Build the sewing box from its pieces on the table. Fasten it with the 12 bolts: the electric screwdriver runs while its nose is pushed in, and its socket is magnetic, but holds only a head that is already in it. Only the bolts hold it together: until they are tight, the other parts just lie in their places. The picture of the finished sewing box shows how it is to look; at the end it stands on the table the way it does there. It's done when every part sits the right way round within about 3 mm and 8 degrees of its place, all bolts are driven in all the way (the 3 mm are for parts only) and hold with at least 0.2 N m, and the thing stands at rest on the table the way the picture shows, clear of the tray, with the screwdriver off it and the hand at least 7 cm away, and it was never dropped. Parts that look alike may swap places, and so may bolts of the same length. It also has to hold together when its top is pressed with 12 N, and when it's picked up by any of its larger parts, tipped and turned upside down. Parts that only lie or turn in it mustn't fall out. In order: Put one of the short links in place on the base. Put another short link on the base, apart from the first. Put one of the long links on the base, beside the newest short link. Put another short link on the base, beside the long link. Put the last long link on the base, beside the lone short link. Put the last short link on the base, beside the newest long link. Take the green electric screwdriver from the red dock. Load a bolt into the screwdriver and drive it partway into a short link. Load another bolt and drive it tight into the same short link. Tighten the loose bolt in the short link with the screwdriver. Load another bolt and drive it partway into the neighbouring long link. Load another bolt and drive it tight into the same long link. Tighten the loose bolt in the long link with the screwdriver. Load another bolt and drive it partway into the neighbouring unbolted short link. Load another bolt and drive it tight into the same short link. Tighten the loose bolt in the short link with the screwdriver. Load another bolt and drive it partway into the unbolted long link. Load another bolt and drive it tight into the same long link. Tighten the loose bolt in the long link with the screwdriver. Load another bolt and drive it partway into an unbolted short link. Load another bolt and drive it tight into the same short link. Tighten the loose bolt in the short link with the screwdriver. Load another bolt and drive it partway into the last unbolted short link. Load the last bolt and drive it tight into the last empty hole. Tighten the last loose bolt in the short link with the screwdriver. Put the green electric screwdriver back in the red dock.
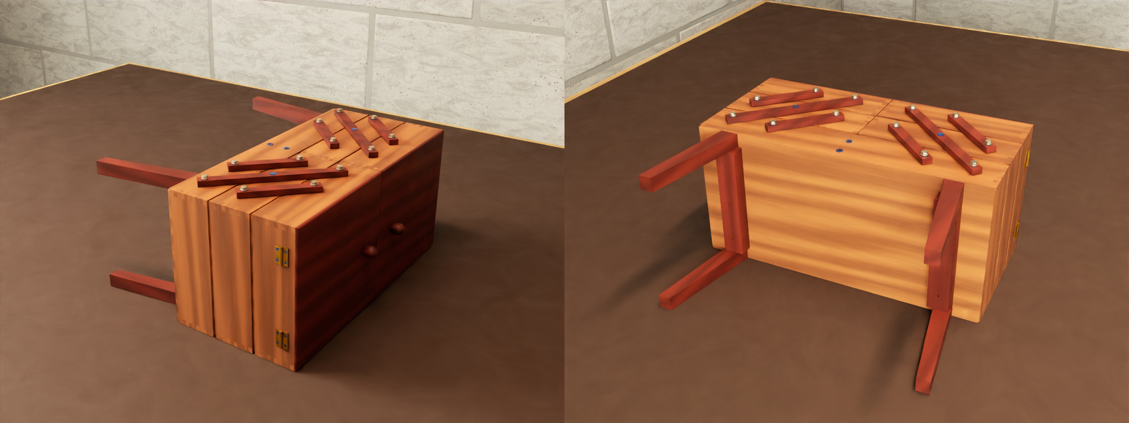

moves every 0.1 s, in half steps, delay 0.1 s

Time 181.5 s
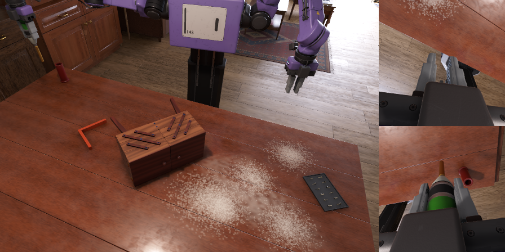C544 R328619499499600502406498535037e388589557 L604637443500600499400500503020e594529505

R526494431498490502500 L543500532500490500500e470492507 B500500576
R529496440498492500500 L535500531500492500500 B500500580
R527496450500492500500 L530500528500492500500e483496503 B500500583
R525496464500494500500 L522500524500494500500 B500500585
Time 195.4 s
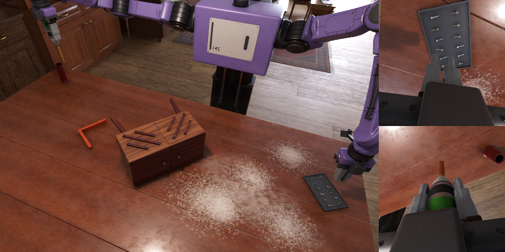C544 R351619504498600501418498557037e422594540 L636680371501600499401501512011e639559422

L495516495498422498500
L495516495498422498500
L495516495498422500500e467506482
L495516495498422500500
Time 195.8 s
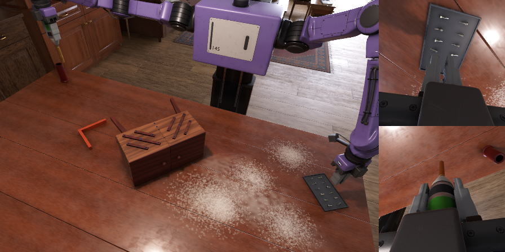C544 R351619504498600501418498557037e422594540 L634683369502600499407502464011e631560417

L494516497498422500500
L494516497500422500500
L494518497500422500500
L493518495498422500500
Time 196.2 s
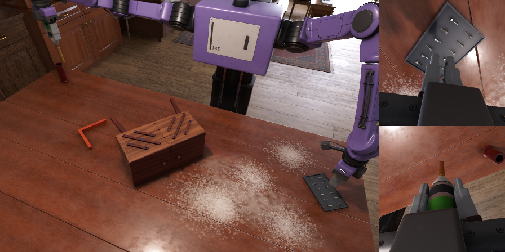C544 R351619504498600501418498557037e422594540 L633686368502600500431502428011e625561414

L493516495498424500500
L492516497498424500500
L494516497498424500500
L494518497498422498500
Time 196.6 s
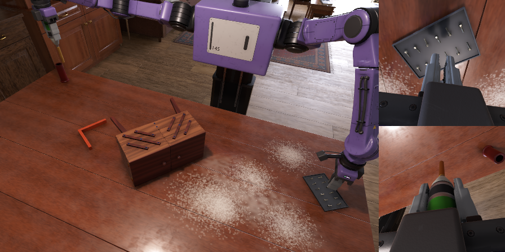C544 R351619504498600501418498557037e422594540 L631689367503600500467501406011e620563412

L494518497498426498500
L494516497498430500500
L494514497498440500500
L496512497498450500500
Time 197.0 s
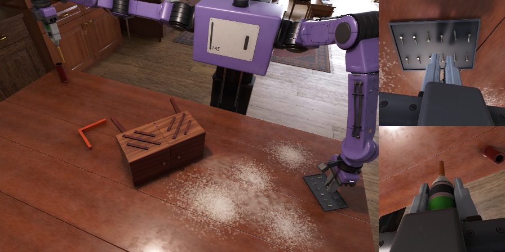C544 R351619504498600501418498557037e422594540 L631691366504600501506500400011e614565410

L498516500498464500500
L500520500
L500518500500490500500
hold
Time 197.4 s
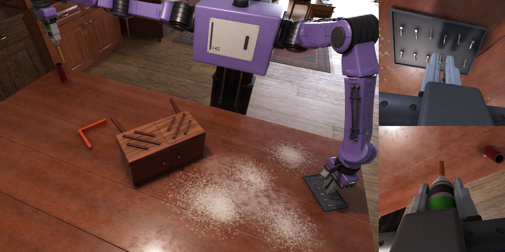C544 R351619504498600501418498557037e422594540 L631694365504600500522500402011e613568408

hold
hold
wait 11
L502502500
L502506500
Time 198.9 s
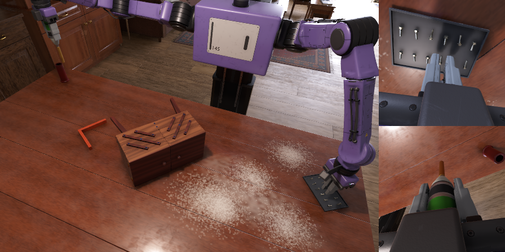C544 R351619504498600501418498557037e422594540 L631695365504600501522500402011e612568408

L502512500
L502518500
L502522500
L502522500
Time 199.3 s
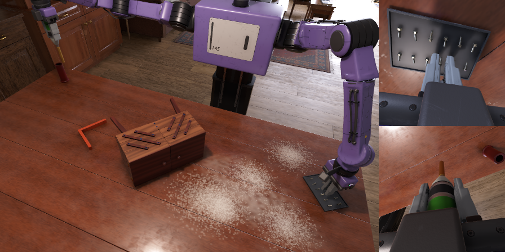C544 R351619504498600501418498557037e422594540 L631697365504600501522500402011e613570407

L502522500
L502518500
L502516500
L502510498
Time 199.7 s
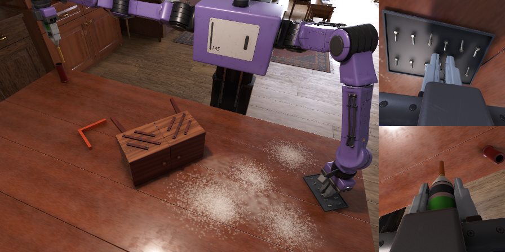C544 R351619504498600501418498557037e422594540 L631700365504600501522500402011e613573406

L502508500
L502504500
hold
hold
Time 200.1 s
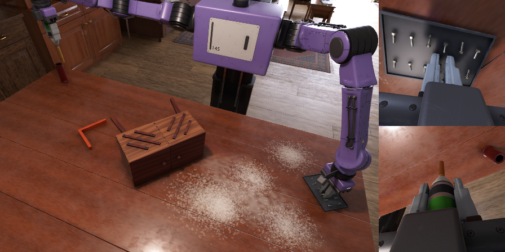C544 R351619504498600501418498557037e422594540 L631701365504600501522500402011e613573406

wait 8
L500502500
hold
L500504500
hold
hold
hold
hold
hold
hold
hold
L502504500500500500497
hold
hold
hold
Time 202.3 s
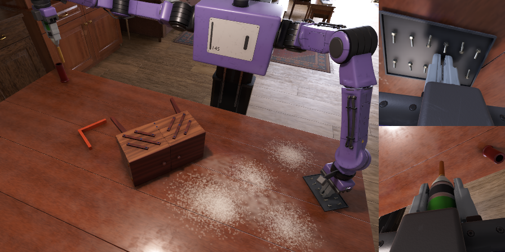C544 R351619504498600501418498557037e422594540 L631701366504600501522500402005e613574406

hold
hold
hold
L500504498
hold
L498502498
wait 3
L500504500500500500495
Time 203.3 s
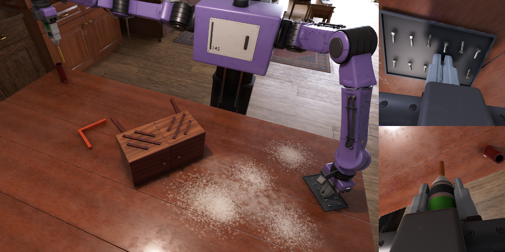C544 R351619504498600501418498557037e422594540 L631701365504600501522500402005e613574406

hold
L500504500
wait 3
L500502500
L500496500
L500490500
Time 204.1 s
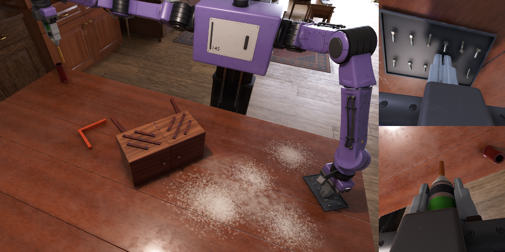C544 R351619504498600501418498557037e422594540 L630701365504600501522500402002e613574406

L502482500
L502476500
L502472500
L500470500e507476509
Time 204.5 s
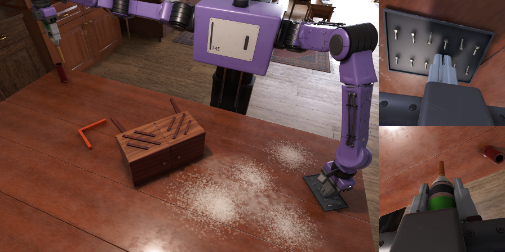C544 R351619504498600501418498557037e422594540 L630698365504600501522500402002e613571407

L500474500
L500480500
L502486500
L502490500
